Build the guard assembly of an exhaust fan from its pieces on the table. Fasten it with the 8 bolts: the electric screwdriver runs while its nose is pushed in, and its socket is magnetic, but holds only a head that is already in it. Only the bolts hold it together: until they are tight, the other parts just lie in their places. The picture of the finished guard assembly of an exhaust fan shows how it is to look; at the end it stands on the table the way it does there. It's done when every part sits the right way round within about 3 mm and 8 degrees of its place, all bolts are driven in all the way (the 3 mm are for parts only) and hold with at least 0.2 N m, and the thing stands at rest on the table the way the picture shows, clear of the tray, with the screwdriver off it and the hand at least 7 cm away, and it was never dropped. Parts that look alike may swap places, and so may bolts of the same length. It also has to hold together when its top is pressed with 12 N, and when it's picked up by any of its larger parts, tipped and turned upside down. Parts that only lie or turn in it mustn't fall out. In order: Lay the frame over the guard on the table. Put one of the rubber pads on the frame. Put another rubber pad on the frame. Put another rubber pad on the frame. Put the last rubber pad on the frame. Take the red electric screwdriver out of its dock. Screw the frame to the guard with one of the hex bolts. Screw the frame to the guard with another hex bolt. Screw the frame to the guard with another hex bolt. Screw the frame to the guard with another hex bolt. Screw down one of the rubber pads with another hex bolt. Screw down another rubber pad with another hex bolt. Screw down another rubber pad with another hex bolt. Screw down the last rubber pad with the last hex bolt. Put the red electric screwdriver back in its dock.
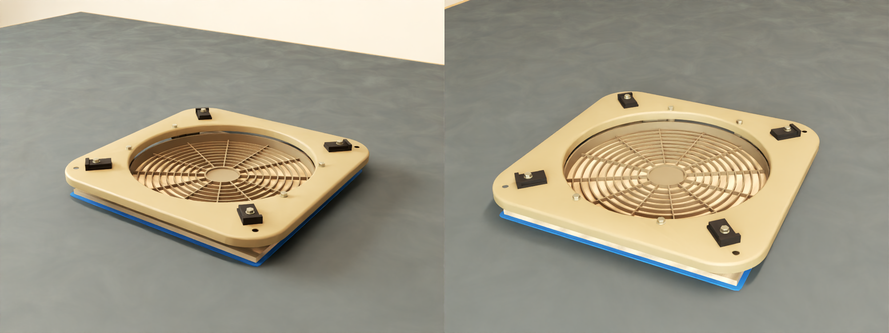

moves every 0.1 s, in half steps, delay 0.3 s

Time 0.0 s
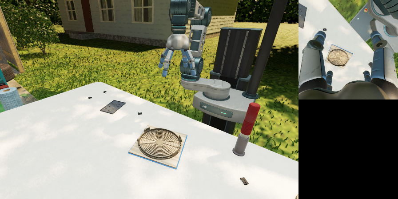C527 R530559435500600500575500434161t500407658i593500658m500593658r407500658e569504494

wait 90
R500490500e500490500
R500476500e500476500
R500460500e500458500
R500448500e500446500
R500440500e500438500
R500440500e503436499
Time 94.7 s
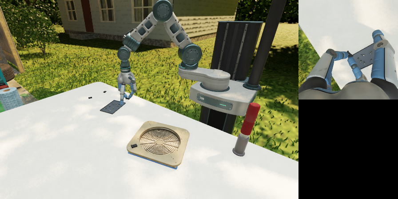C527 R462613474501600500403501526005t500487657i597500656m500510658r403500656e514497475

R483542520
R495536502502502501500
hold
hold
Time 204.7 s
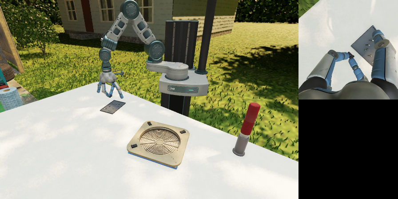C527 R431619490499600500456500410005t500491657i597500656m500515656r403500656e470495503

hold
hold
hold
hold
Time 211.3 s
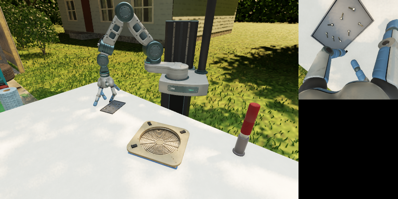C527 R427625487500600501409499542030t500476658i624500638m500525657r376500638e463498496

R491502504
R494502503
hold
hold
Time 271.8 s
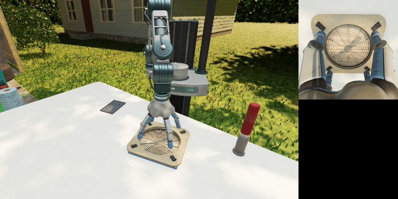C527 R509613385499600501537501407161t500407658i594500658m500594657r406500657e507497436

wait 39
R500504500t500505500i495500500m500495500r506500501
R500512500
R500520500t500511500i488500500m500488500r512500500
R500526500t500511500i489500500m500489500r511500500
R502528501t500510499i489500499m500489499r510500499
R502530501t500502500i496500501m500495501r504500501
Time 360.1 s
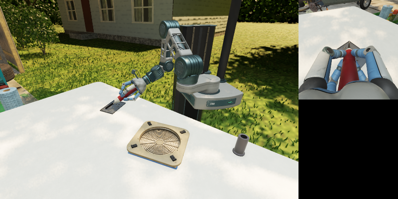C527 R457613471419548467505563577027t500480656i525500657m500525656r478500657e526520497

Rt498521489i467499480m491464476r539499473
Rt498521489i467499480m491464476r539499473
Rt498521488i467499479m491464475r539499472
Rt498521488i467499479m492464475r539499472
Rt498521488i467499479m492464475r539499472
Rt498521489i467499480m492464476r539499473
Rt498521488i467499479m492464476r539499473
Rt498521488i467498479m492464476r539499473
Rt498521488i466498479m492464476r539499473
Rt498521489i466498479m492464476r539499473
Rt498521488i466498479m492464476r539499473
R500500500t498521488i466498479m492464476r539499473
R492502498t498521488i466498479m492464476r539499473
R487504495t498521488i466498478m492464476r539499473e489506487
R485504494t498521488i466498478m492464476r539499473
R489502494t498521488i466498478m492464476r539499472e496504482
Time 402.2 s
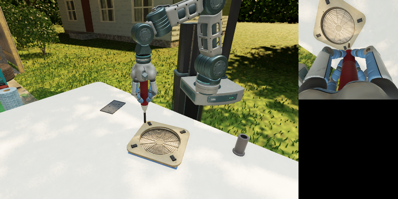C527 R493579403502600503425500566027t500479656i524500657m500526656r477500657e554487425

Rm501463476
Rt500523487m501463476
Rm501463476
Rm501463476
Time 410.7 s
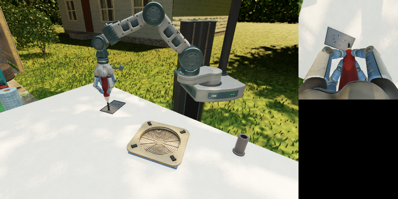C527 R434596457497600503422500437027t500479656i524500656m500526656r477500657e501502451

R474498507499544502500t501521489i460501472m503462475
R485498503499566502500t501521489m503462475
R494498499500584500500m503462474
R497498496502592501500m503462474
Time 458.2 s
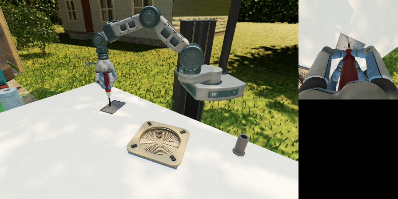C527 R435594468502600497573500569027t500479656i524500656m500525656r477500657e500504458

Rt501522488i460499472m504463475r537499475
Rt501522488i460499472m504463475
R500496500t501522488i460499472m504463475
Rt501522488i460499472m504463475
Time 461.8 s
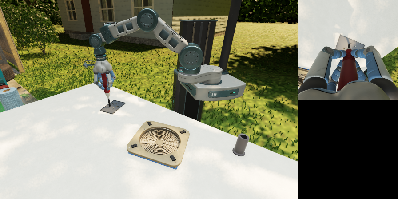C527 R433596468504600499573498568027t500479656i524500656m500525656r477500657e497506458

Rt501522488i460498472m504463476r537499476
Rt501522488i460498472m504463476r537499476
R502500501t501522488i460498472m504463476r537499476
Rt501522488i460498472m504463476r537499476
R498500499500498500500t501522488i460498472m504463476r537499476
R490498488500486500500t501522488i460498472m504463476r537499476
R483498477500470500500t501522488i460498472m504463476r537499476
R478498468500462500500t501522488i460498472m504463476r537499476
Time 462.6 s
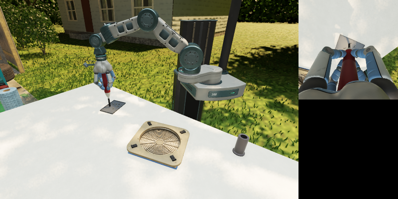C527 R433596468504600499573498569027t500479656i524500656m500525656r477500657e497506458

R477498467500462500500t501522488i460498472m504464476r537499476
R477500470499462502500t501522488i460498471m504463476r537499476
R480500474499458502500t501522488i460498471m504463476r537499476
R489498483500436500500t501522488i460498472m504464476r537499476
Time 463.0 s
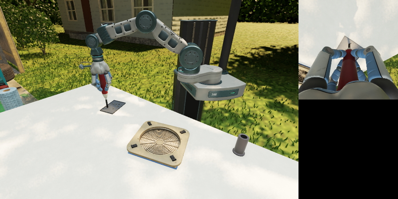C527 R428596463504600500554498584027t500479656i524500656m500525656r477500657e494509455

R498498492500414500500t501522488i460498472m504464476r537499476
R503500499499402502500t501522488i460498472m504464476r537499476
R503498499499398502500t501522488i460498472m504464476r537499476
R504498500500398500500t501522488i460498472m504464476r537499476
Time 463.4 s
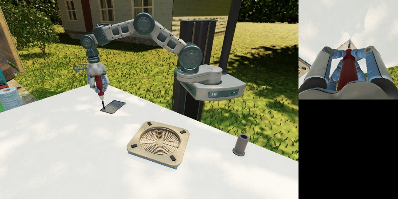C527 R426596459504600501521498598027t500479656i524500656m500525656r477500657e492510454

R504498500500398500500t501522488i460498471m504464476r537499476
R504498502500398500500t501522488i460498472m504464476r537499476
R502498501500404500500t501522488i460498472m504464476r537498476
R498498499501440498500t501522488i460498472m504464476r537498476
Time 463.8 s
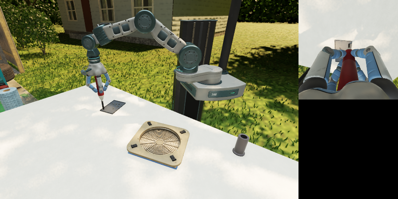C527 R427596459502600503443498582027t500479656i524500656m500525656r477500657e494507454

R495498497500476500500t501522488i460498472m504464476r537498476
R495498497500496500500t501522488i460498471m504464476r537498476
Rt501522488i460498471m504464476r537498476
Rt501522488i460498471m504464476r537498476
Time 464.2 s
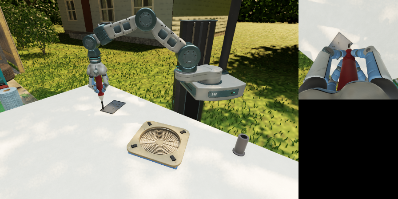C527 R426596459500600504412499548027t500479656i524500656m500525656r477500657e494506454

Rt501522488i460498472m504464476r537498476
Rt501522488i460498471m504464476r537498476
Rt501522488i460498471m504464476r537498476
Rt501522488i460498471m504464476r537498476
Rt501522488i460498471m504464476r537498476
Rt501522488i460498471m504464476r537498476
Rt501522488i460498471m504464476r537498476
Rt501522488i460498471m504464476r537498476
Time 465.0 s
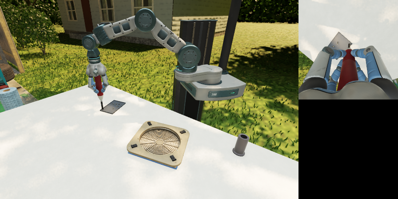C527 R426596459501600504412499548027t500479656i524500656m500525656r477500657e493506454

Rt501522488i460498471m504464476r537498476
Rt501522488i460498471m504464476r537498476
Rt501522488i460498471m504464476r537498476
Rt501522488i460498471m504464476r537498476
Rt501522488i460498471m504464476r537498476
R504496502499502502500t501522488i460498471m504464476r537498476
R512490502498508508500t501522488i460498471m504464476r537498476
R523484503496518516500t501522488i460498472m504464477r537498476
R536488508491528525500t501522488i460498472m504464477r537498476
R546496511489534530500t501522488i460498471m504464476r537498476
R550500513485536533500t501522488i460498471m504464476r537498476
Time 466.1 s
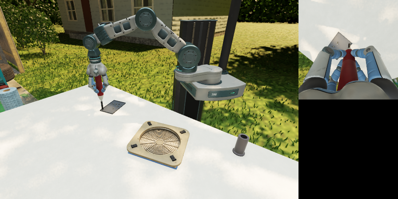C527 R427595459497600503415496552027t500479656i524500656m500525656r477500657e498502454

R549502510481538531500t501522488i460498471m504464476r537498476
R545504513478540529500t501522488i460498472m504464477r537498476
R543510514474540527500t501522488i460498472m504464477r537498476
R538514513472538523500t501522488i460498472m504464477r537498476
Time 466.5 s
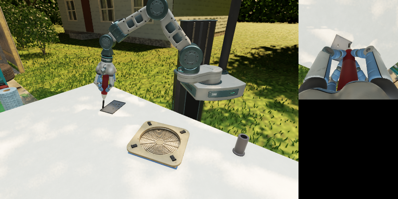C527 R434595461478598498429485569027t500479656i524500656m500525656r477500657e509493454

R537518515470536523500t501522488i460498472m504464477r537498476
R533518515466536521500t501522488i460498472m504464477r537498476
R532520517465536520500t501522488i460498472m504464477r537498476
R532524517461536518500t501522488i460498472m504464477r537498476
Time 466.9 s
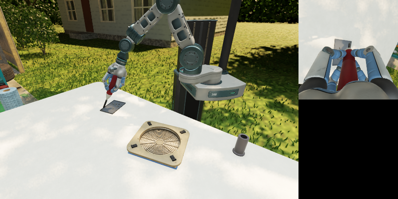C527 R443597463458590490455488588027t500479656i524500656m500525656r477500657e520488457

R530526516459534517500t501522488i460498472m504464477r537498476e490528570
R526526516458532516500t501522488i460498472m504464477r537498476e491542577
R524526515458530516500t501522488i460498471m504464477r537498476e496558584
R525528513456528515500t501522488i460498471m504464477r537498476e503570588
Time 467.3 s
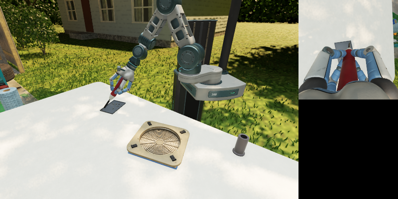C527 R450602466440578481483511598027t500479656i524500656m500525656r477500657e520491470

R524528515457526513500t501522488i460498471m504464477r537498476e512578588
R521522511459522512500t501522488i460498472m504464477r537498476e515576583
R517520511465516511500t501522488i460498472m504464477r537498476
R511514508473512508500t501522488i460498472m504464477r537498476e511554556
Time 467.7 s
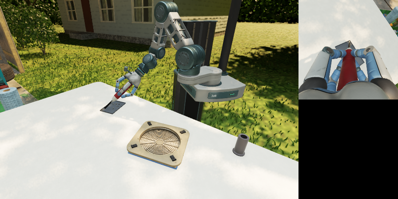C527 R454608469427563473501540592027t500479656i524500656m500525656r477500657e520504488

R507510504481508506500t501522488i460498471m504464476r537498475
R504504500490504502500t501522488i460498471m504464476r537498475
R502498501t501522488i460498471m504464476r537498475
Rt501522488i460498472m504464477r537498476
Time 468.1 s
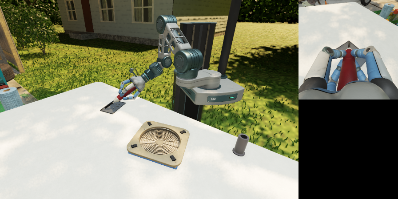C527 R457612471420551469508560580027t500479656i524500656m500525656r477500657e523516500

Rt501522488i460498472m504464477r537498476
Rt501522488i460498472m504464477r537498476
Rt501522488i460498471m504464476r537498475
Rt501522488i460498471m504464476r537498475
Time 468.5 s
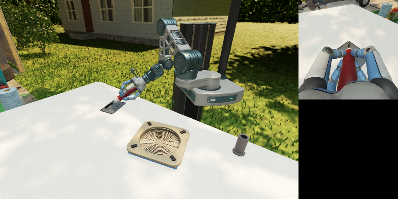C527 R457612471420550469508562578027t500479656i524500656m500525656r477500657e523517501

Rt501522488i460498472m504464477r537498475
Rt501522488i460498472m504464477r537498475
Rt501522488i460498472m504464477r537498475
Rt501522488i460498472m504464477r537498475
Rt501522488i460498472m504464477r537498475
Rt501522488i460498472m504464477r537498475
Rt501522488i460498472m504464477r537498475
Rt501522488i460498472m504464477r537498475
Rt501522488i460497472m504464477r537498475
Rt501522488i460497472m504464477r537498475
Rt501522488i460497472m504464477r537498475
R500500500t501522488i460497472m504464477r537498475
R497502496t501522488i460497472m504464477r538498475
R494504494t501522488i460497472m504464477r538498475e496504486
R491504495t501522488i460497472m504464477r538498475
R493502496t501522488i460497472m504464477r538498475e498502483
R495498497t501522488i461497472m504464477r538498475
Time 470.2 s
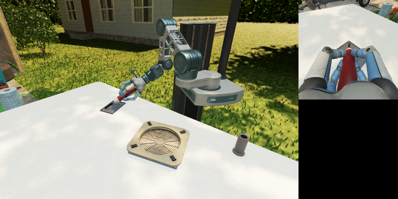C527 R457613471420550468508562578027t500479656i524500656m500525656r477500657e523517501

R496500495t501522488i461497473m504464477r538498475e500500482
R495498497t501522488i461497472m504464477r538498475
R495498497t501522488i460497472m504464477r538498475e501500485
Rt501522488i461497472m504464477r538498475
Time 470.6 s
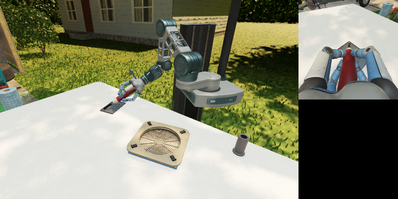C527 R455613470420550469508562578027t500479656i524500656m500525656r477500657e522518498

Rt501522488i461497472m504464477r538498475
Rt501522488i461497473m504464477r538498475
Rt501522488i461497472m504464477r538498475
Rt501522488i461497472m504464477r538498475
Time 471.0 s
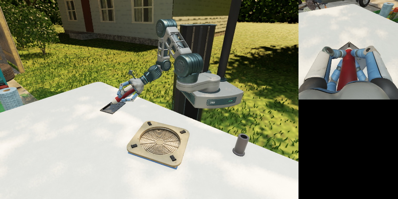C527 R454613469419550469508562578027t500479656i524500656m500525656r477500657e522518495

Rt501522488i461497472m504464477r538498475
Rt501522488i461497472m504464477r538498475
Rt501522488i461497473m504464477r538498475
Rt501522488i461497473m504464477r538498475
Rt501522488i461497473m504464477r538498475
Rt501522488i461497472m504464476r538498474
Rt501522488i461497472m504464476r538498474
Rt501522488i461497473m504464477r538498475
Rt501522488i461497473m504464477r538498475
R502500501t501522488i461497473m504464477r538498475
Rt501522488i461497472m504464477r538497474
R500502500t501522488i461497473m504464477r538497474
Rt501522488i461497473m504464477r538497474
Rt501522488i462497473m504464476r538497474
R500500500508494502500t501522488i462497473m504464476r538497474
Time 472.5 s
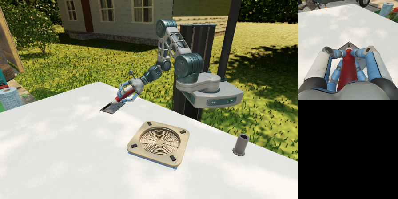C527 R454614469419550469508562578027t500479656i524500656m500525656r477500657e522518496

R501500498541476513500t501522488i462497473m504464476r538497474
R501502498573458525500t501522488i462497474m504464477r538497474
R502502496591450530500t501522488i462497474m504464477r538497474
R503502499592448531500t501522488i462497474m504464477r538497474
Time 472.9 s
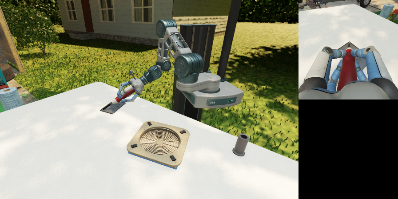C527 R454614469420550468504558581027t500479656i524500656m500525656r477500657e522518496

R500502500594446532500t501522488i462497474m504464477r538497474
R502502501594446532500t501522488i462497474m504464477r538497474
R502500501592448531500t501522488i462497474m504464477r538497474
R500500500592448531500t501522488i462497474m504464477r538497474
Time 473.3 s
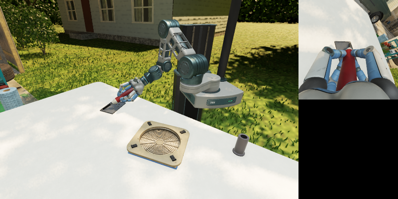C527 R454615469419551471465497594027t500479656i523500656m500525656r477500657e525518489

R499502502592448531500t501522488i462497474m504465477r538497474
R501502503594448532500t501522488i462497474m504465477r538497474
R499500502594448532500t501522488i462497474m504465477r538497474
R499500502577458525500t501522488i462497474m504465477r538497474
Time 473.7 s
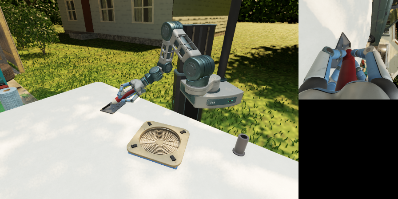C527 R454615469417549474444429542027t500479656i524500656m500525656r477500657e530521483

R500500500512494502500t501522488i462497474m504465477r538497474
R501500498449530480500t501522488i462497474m504465478r538497474
R498498499433540476500t501522488i462497474m504465478r538497474
R498496499443532479500t501522488i462497474m504465478r538497474
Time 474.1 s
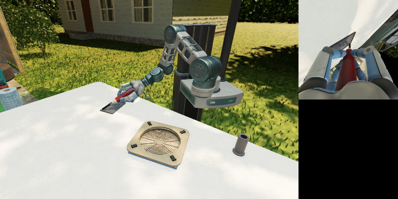C527 R454615470416547474453412493027t500479656i524500656m500525656r477500657e533524480

R499496497450528483500t501522488i462497475m504465478r538497474
R498498499455526483500t501522488i462497475m504465478r539497474
R498498499455526483500t501522488i462497475m504465478r539497474
R498498499455526483500t501522488i462497475m504465478r539497474
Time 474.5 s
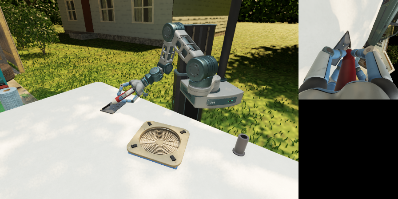C527 R454615469417550474444428541027t500479656i523500656m500525656r477500657e530521482

R498496499454526485500t501522488i462497475m504465478r539497474
R498496499454526485500t501522488i462497475m504465478r539497474
R498498499455526483500i462497474m504465477r539497473
R498498499455526483500i462497474m504465477r539497473
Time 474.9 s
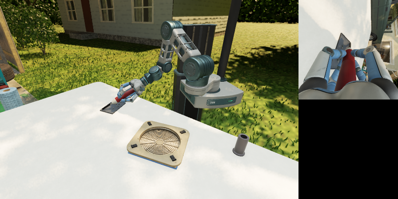C527 R454615469418551473448454572027t500479656i523500656m500525656r477500657e528519484

R498496499454528485500i462497474m504465477r539497473
R498496499456528485500t501522488i462497475m504465478r539497473
R498496499457526484500t501522488i462497475m504465478r539497473
R497496501455526483500t501522488i462497475m504465478r539497473
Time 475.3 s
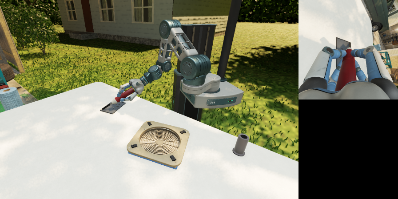C527 R454614469419551472460487591027t500479656i523500656m500525656r477500657e526518486

R497498501454526485500t501522488i462497475m504465478r539497473
R498498499454526485500t501522488i462497475m504465478r539497473
R498496499454526485500t501522488i462497475m504465478r539497473
R497496501455526483500t501522488i462496475m504465478r539497473
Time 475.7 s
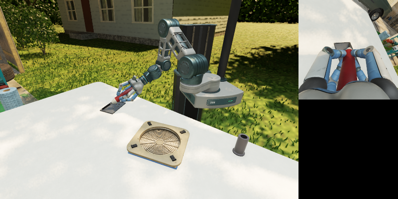C527 R454614469419551470479521595027t500479656i523500656m500525656r477500657e524517489

R497498501455526483500t501522488i462497474m504465478r539497473
R498498499460524486500t501522488i461497474m504465478r539497473
R498498499475516491500t501522488i462496474m504465478r539497473
Rt501522488i462496474m504465477r539497473
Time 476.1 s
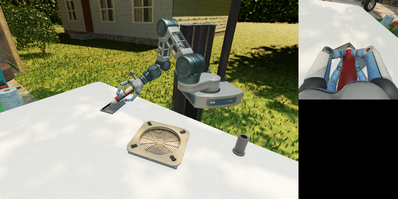C527 R453613469420551468500553585027t500479656i524500656m500525656r477500657e522517492

Rt501522488i462496474m504465477r539497473
Rt501522488i462496474m503465478r539497473
Rt501522488i462496474m503465478r539497473e508504486
Rt501522488i462496474m503465478r539497473e508504486
